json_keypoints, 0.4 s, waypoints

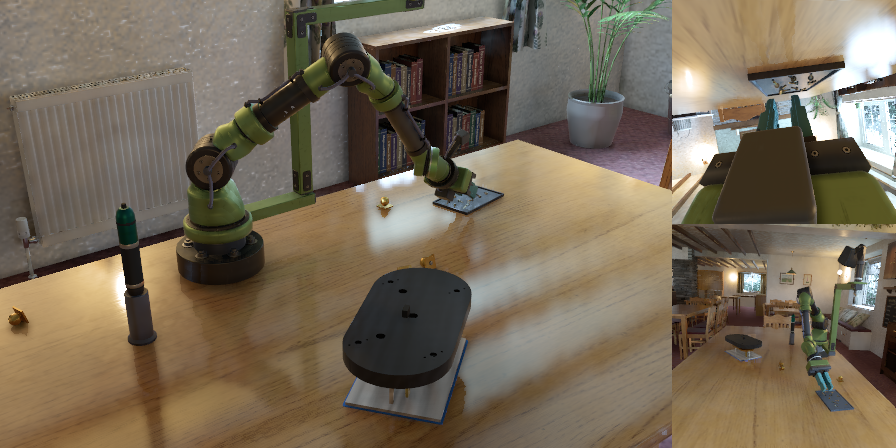R 85 577 41, -25 79 -56, -95 -31 -1, 21. Camera 1268 -612 718, -74 52 -42, 58 81 -2
{"arm": {"points": [115.0, 482.2, 107.8, 104.7, 583.4, 40.9, 65.5, 570.6, 40.3]}}

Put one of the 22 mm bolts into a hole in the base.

{"arm": {"points": [116.5, 483.3, 106.5, 100.5, 582.6, 39.3, 71.4, 572.9, 38.9]}}
